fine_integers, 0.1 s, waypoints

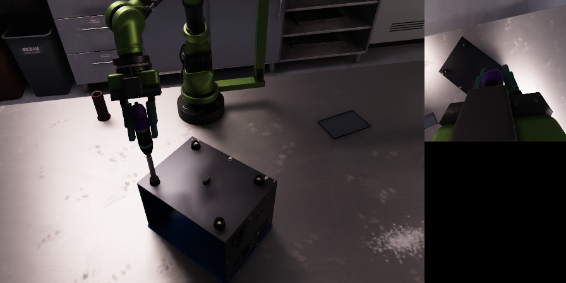R 478 -151 1100, 50 1 -86, 1 -100 -1, 35. Camera 1039 -63 1587, -72 7 -69, 13 99 -4
47840,-15065,110025,-30225,-87,-8165,3451

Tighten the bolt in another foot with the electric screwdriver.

47884,-14929,110128,-29234,-4440,-7797,0
